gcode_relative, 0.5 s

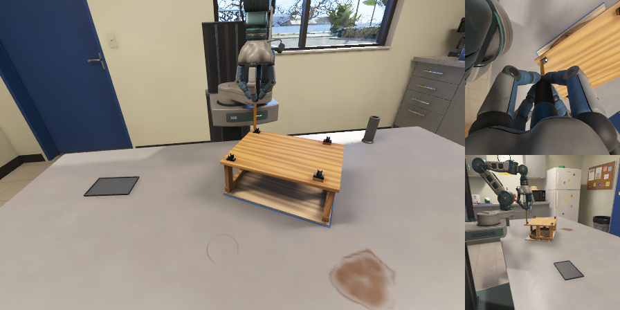R 340 37 266, 3 -1 -100, 91 -40 3, 17, tips 0 -18 155, 17 0 155, 0 18 155, -17 0 155. Base. Camera 1024 -125 448, -86 10 -51, 14 99 -4

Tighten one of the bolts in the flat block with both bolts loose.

G91 G1 X1.2 Y-1.6 Z-2.7 A0.0 B0.0 C0.0 S1.2
